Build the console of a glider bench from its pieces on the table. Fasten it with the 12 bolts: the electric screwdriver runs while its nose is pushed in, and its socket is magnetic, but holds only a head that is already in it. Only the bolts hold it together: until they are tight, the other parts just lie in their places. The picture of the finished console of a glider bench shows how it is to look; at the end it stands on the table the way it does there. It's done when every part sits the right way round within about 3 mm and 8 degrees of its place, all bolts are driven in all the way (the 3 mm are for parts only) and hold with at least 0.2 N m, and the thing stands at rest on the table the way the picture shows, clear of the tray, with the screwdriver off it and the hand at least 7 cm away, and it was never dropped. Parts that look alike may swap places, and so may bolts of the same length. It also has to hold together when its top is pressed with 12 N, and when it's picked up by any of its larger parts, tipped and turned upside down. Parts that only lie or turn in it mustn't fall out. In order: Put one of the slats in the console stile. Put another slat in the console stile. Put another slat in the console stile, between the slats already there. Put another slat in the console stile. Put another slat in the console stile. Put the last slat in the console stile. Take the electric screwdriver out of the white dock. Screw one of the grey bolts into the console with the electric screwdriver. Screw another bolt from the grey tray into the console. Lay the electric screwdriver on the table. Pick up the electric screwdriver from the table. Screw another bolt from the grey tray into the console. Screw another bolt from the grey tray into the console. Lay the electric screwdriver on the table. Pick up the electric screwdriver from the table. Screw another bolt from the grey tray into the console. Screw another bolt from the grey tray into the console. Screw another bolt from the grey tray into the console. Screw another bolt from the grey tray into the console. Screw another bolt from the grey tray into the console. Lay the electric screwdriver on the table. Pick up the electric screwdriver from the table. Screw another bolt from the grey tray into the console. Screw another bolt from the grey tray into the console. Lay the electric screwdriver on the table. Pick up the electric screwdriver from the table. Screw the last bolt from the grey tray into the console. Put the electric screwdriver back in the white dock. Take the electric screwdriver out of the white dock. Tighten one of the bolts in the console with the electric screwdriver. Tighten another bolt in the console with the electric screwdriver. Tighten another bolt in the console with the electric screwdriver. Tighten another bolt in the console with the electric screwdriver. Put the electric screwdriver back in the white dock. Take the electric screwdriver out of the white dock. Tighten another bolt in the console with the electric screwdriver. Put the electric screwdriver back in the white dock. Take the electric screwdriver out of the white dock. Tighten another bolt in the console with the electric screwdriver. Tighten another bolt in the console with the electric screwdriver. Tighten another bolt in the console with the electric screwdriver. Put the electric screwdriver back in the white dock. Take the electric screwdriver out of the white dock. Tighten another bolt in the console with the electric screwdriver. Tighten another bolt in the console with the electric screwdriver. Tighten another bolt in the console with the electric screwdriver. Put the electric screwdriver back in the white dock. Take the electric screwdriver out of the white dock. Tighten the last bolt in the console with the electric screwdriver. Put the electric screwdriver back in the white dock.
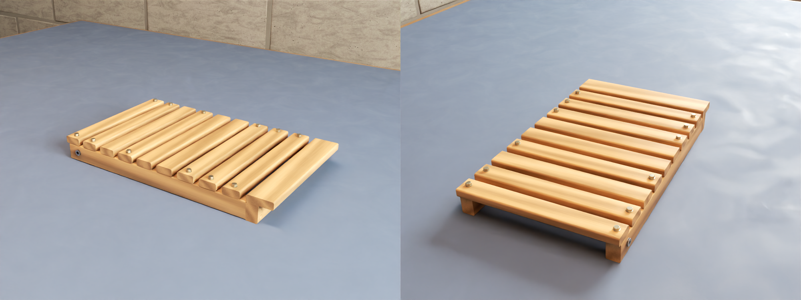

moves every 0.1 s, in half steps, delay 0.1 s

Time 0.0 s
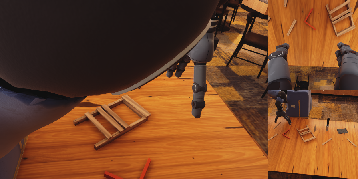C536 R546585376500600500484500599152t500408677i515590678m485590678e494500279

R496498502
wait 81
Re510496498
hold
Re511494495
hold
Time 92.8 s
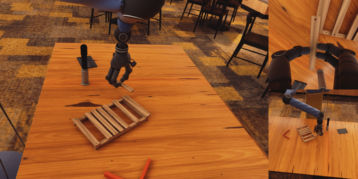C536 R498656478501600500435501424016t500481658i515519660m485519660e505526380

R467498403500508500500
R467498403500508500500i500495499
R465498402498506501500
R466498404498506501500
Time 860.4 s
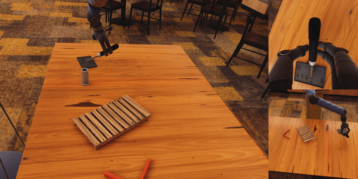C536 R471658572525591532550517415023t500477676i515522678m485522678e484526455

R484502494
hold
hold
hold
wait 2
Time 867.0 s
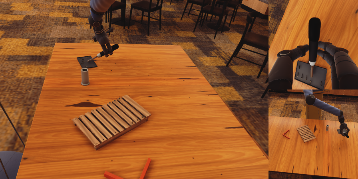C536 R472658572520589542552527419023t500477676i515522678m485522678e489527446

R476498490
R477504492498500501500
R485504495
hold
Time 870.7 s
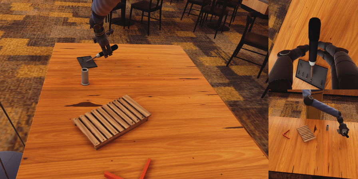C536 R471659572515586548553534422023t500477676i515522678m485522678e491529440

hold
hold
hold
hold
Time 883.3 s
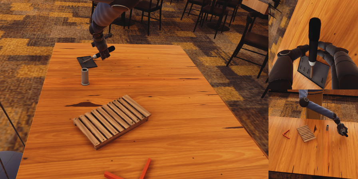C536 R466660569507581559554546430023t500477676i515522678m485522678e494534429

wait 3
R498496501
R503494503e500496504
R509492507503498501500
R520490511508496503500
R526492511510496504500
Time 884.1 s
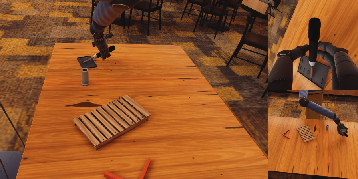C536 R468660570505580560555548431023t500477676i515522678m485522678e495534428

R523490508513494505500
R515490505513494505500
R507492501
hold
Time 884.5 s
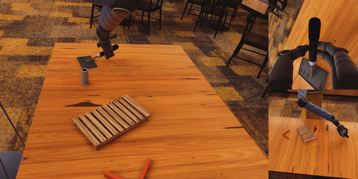C536 R473658571500575566555555438023t500477676i515522678m485522678e496536423

Rm500483494
hold
hold
hold
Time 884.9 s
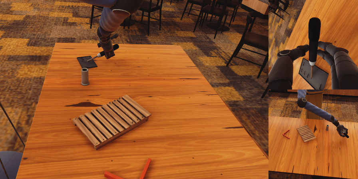C536 R473658572500574567555556438023t500477676i515522678m485522678e496536423

hold
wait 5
Ri500481492
hold
hold
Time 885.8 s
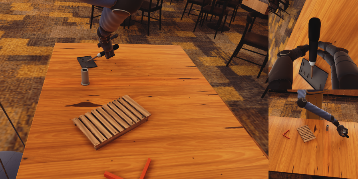C536 R473658572500574567555556438023t500477676i515522678m485522678e496536423

hold
hold
Ri500481493
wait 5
R498490501
R497472499
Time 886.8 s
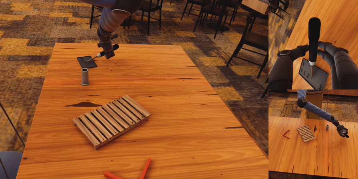C536 R473658572500574567555556438023t500477676i515522678m485522678e496536423

R498450496502504504500
R501430487501510513500
R502424473500516522500
R505426465502520530500e518478440
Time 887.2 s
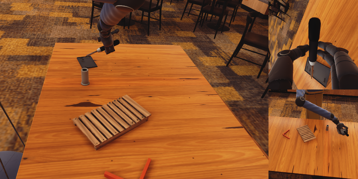C536 R473645569498574568545561435023t500477676i515522678m485522678e499530416

R510436457501526539500
R515452444501532548500
R513470434500538556500
R509484429498540562500
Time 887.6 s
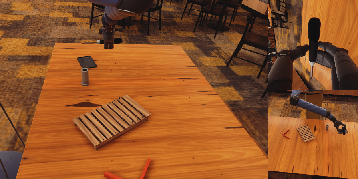C536 R475635559491572569512570429023t500477676i515522678m485522678e502529403

R504490429496540562500
R502492428494540563500e493534407
R502490428494540563500
R502484428492538564500
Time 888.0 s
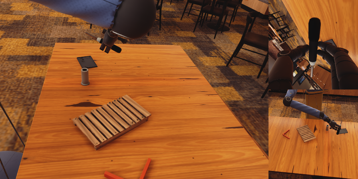C536 R477633543480567571458560432023t500477676i515522678m485522678e501537381

R502482428491538565500
R501480430488536564500e484516422
R497482432486534565500
R499488431484534565500
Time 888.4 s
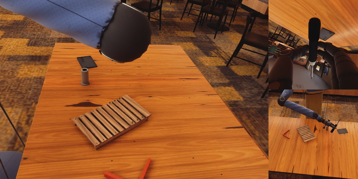C536 R477629525468560574416518449023t500477676i515522678m485522678e497542357

R500498428482532566500
R500502428482530566500
R499506431480530565500
R499508431477528564500e477516447
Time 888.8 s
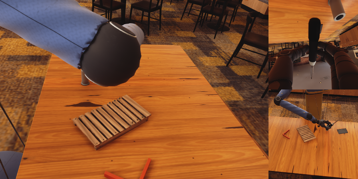C536 R477629511460553575409474469023t500477676i515522678m485522678e492546346

R497508432477526564500
R498508434478524561500
R497512436478520560500t500523490
R500510439477518558500
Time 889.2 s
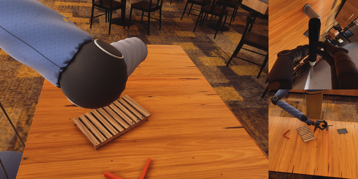C536 R477632494450543575432426498023t500477676i515522678m485522678e485551331

R502504443476518556500e482508468
R503496440474518557500
R500486439473516559500
R500478433470516563500
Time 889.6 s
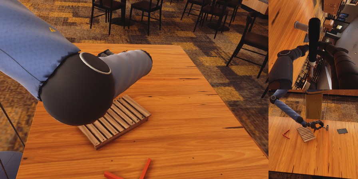C536 R477632482444536575466408519023t500477676i515522678m485522678e482552325

R501470432468516563500
R503464431466512564500
R507460434466510564500e485488469
R509456435466510564500
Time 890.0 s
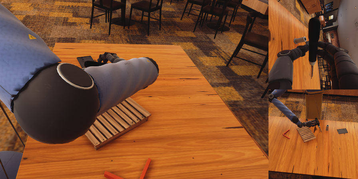C536 R479624465437524574521414546023t500477676i515522678m485522678e476551313

R506452439468508562500
R503450440468504557500
R504452442469502555500
R506460443469502555500
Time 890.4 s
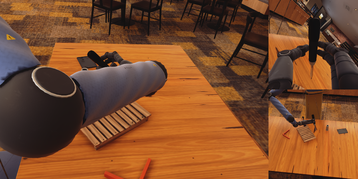C536 R480614451433514573556446562023t500477676i515522678m485522678e471549305

R506474447469500555500
R506502452471498549500e505500507
R505528456475498543500
R504546464478498535500
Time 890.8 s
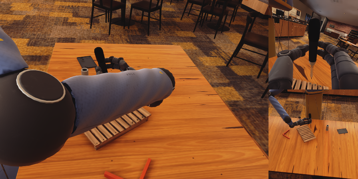C536 R482614439430504571570485570023t500477676i515522678m485522678e470549304

R500550474483498527500
R497544488491498515500
R495532498
hold
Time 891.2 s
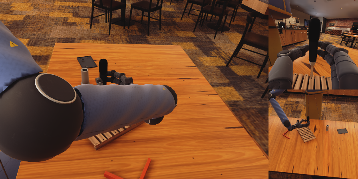C536 R483623435429500571571500571023t500477676i515522678m485522678e471552308

R494500502
hold
hold
hold
hold
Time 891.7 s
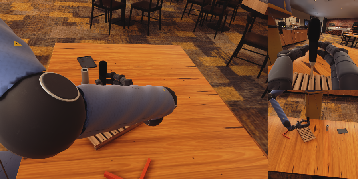C536 R483624435429500570570500571023t500477676i515522678m485522678e472553309

hold
hold
hold
hold
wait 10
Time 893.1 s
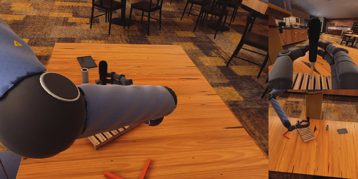C536 R483624435429500570570500571023t500477676i515522678m485522678e472553309

hold
hold
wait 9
R489498500
R477500501
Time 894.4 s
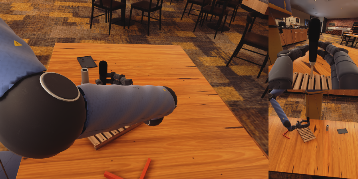C536 R482624435429500570570500571023t500477676i515522678m485522678e472553309

R466502501
R457504501
R457506501
R468508501
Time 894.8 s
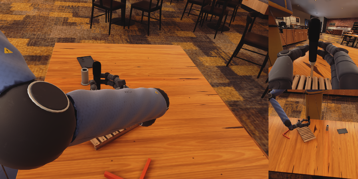C536 R474626436429500570570500571023t500477676i515522678m485522678e468555305

R483506501
R494502501
hold
hold
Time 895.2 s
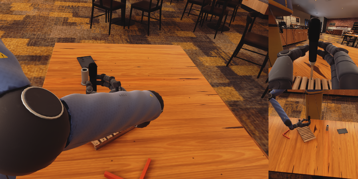C536 R473628436429500570570500571023t500477676i515522678m485522678e467556305

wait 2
R496496502
R496500502
R496502502
R496502502
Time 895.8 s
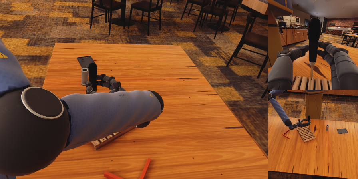C536 R473628436429500570570500571023t500477676i515522678m485522678e467556305

R496502502
hold
hold
hold
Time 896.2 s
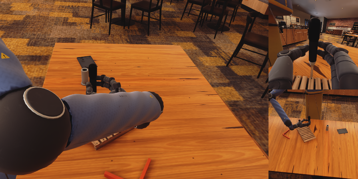C536 R473629436429500570570500571023t500477676i515522678m485522678e467556305

hold
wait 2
R499498503
R504498505
R506496504
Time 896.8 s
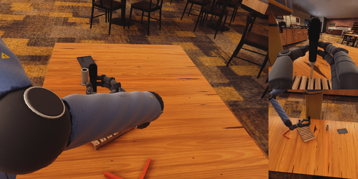C536 R473629436429500570570500571023t500477676i515522678m485522678e468556306

hold
R496494500i500482493
R484494494
R481496491
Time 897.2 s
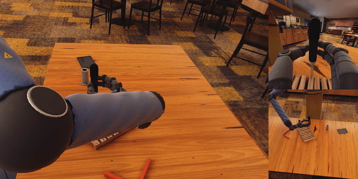C536 R474629436429500570570500571023t500477676i515522678m485522678e468556306

R489496494
R498496501
R507496510
R509496516
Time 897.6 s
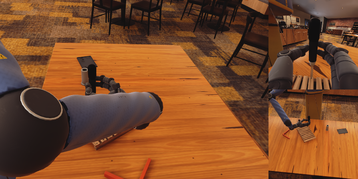C536 R473629435429500570570500571023t500477676i515522678m485522678e467556305

R505496511
R496496502
R485496491
R482496488
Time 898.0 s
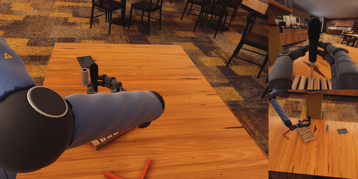C536 R473629436429500570570500571023t500477676i515522678m485522678e468557306

hold
R496496502
R505496511
R509496516
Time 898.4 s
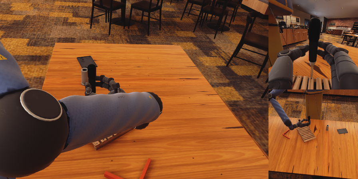C536 R473629436429500570570500571023t500477676i515522678m485522678e467557305

hold
R498498501
R493496494t500522491
R492496492
